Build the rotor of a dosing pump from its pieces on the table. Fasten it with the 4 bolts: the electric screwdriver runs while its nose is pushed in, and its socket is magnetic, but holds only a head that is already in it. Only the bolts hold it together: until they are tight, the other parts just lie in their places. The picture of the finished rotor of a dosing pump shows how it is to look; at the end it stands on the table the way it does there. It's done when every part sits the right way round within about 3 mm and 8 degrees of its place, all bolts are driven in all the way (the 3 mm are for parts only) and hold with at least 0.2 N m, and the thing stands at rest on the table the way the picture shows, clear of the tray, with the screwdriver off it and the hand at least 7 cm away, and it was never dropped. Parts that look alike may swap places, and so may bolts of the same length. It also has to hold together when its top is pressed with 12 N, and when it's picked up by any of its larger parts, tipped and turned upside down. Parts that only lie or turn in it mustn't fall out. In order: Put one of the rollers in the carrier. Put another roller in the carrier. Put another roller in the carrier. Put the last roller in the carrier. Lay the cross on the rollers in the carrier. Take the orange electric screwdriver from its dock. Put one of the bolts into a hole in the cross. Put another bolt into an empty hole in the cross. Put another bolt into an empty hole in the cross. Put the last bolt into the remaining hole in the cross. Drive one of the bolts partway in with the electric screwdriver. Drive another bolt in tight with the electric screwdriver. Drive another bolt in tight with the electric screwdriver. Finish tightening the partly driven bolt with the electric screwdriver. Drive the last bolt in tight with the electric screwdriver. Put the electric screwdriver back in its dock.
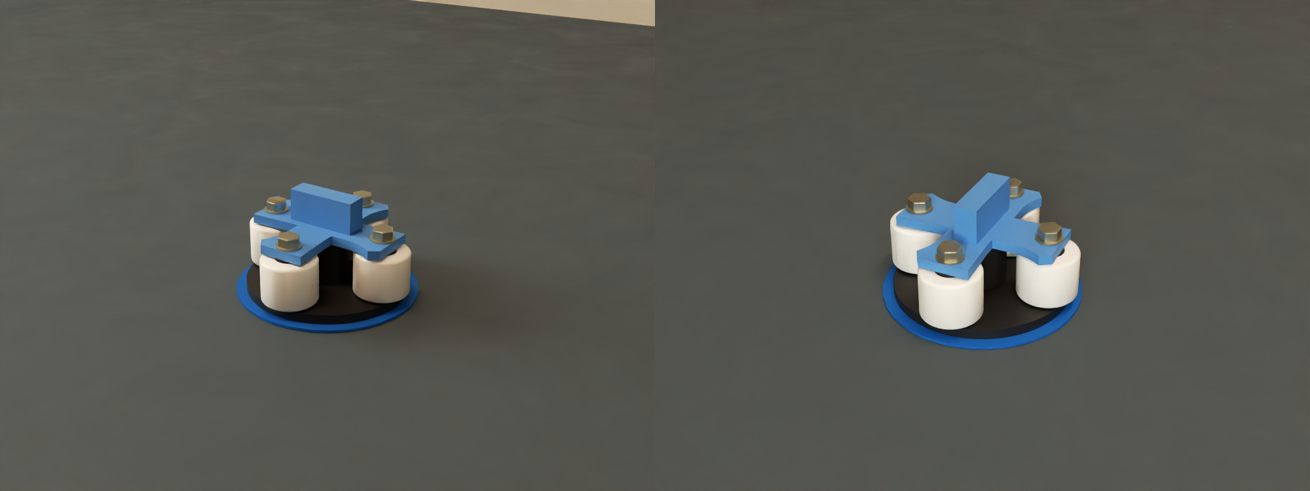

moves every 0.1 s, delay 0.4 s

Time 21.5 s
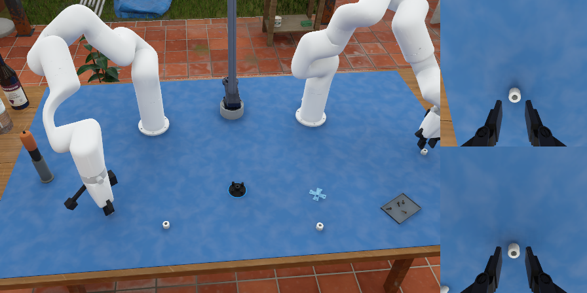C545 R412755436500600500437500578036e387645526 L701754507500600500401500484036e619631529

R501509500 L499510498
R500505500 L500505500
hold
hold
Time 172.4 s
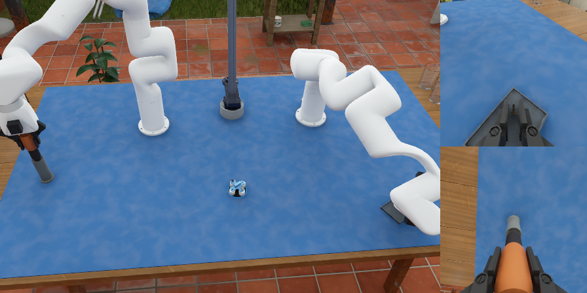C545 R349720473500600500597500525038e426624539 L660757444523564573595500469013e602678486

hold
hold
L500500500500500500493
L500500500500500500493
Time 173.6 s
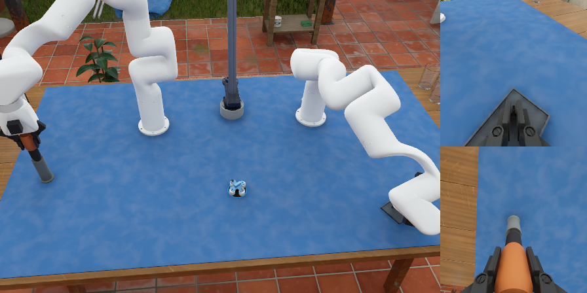C545 R349720473500600500597500525038e426624539 L660758445524564573595500469008e601678486

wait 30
L500499500
L500495501
L500489501
L499479500499500500500
L494473501499501502500
L480471503497502506500
L464475506495504511500
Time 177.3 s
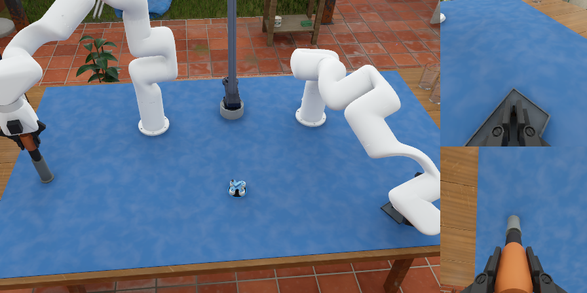C545 R349720473500600500597500525038e426624539 L660757445524564573595500469008e601677486

L452483508493506514500
L448491510492507515500
L446496509491508516500
L446497508491508516500
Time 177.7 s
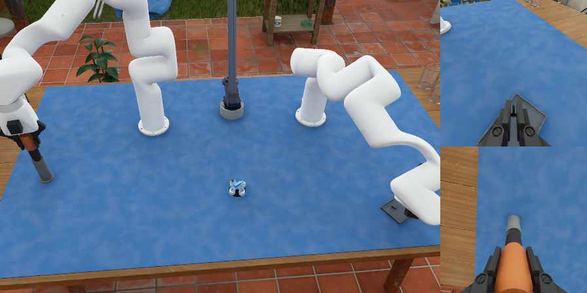C545 R349720473500600500597500525038e426624539 L655747446522568570594504467008e596664491

L448499508491508515500
L447500507490508514500
L447500507490508514500
L447500507490508514500
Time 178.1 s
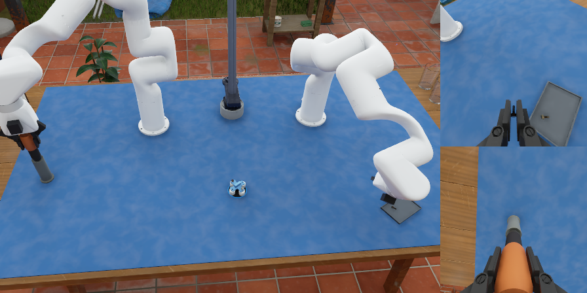C545 R349720473500600500597500525038e426624539 L636743449514578561589518457008e591651501

L447500508490509514500
L445500508489509513500
L446499507488509512500
L447499507488509512500
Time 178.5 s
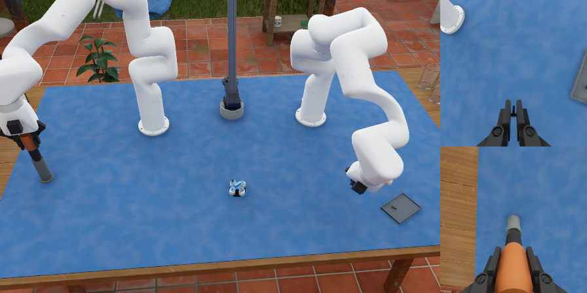C545 R349720473500600500597500525038e426624539 L611743453502588548576529442008e589637516

L448498507488510512500
L449497507488510512500
L448498508487510511500
L448499508486509511500
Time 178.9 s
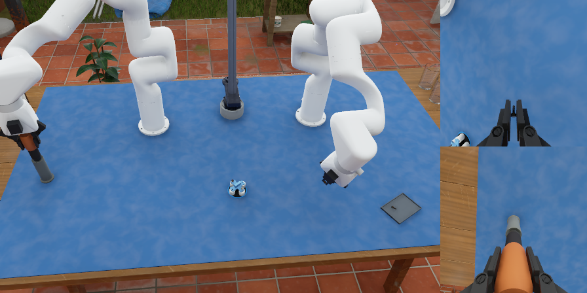C545 R349720473500600500597500525038e426624539 L589743456491594534562532428008e591630528

L450500507487509510500
L451499505486509510500
L449499506486510509500
L449500507486510509500
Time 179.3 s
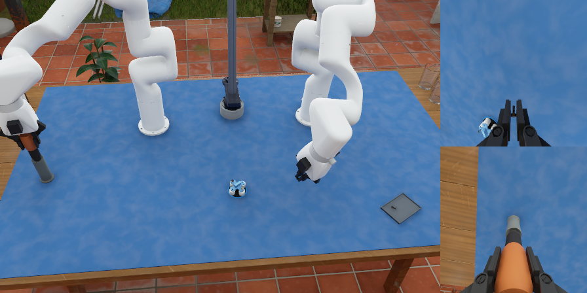C545 R349720473500600500597500525038e426624539 L567742459479596519545527415008e593626537

L448503507485510508500
L453510507486508507500
L467519506491505505500
L481524504495503503500
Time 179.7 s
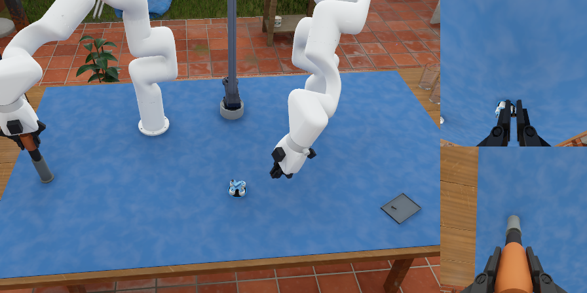C545 R349720473500600500597500525038e426624539 L546742461468595505530515406008e592625541

L493521500
L497514499
L500506498
L500503500
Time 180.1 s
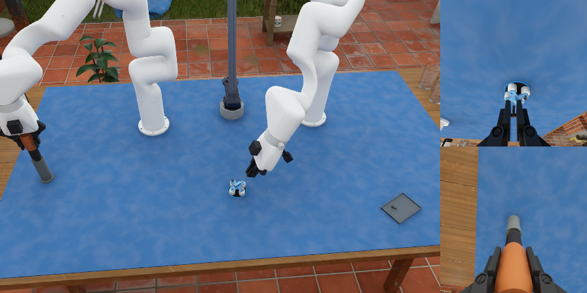C545 R349720473500600500597500525038e426624539 L530747464460591494519502402008e586627539

L500500500499500500500
hold
hold
hold
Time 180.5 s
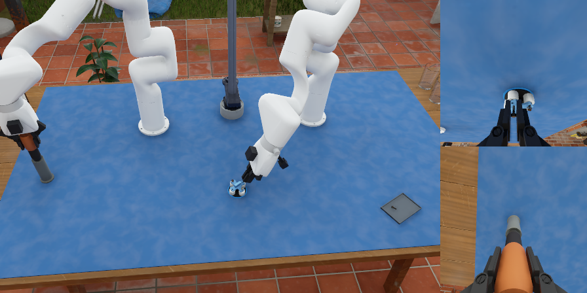C545 R349720473500600500597500525038e426624539 L528752464459591493519501402008e584628536

hold
hold
hold
hold
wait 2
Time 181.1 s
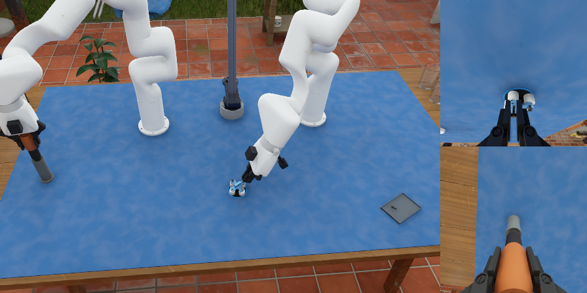C545 R349720473500600500597500525038e426624539 L529752464459591492519500402008e584628536

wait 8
L499500500
L498501500499500500500
L498502501e495501502
L499503501
L500502500
hold
hold
L500501500
L500502500
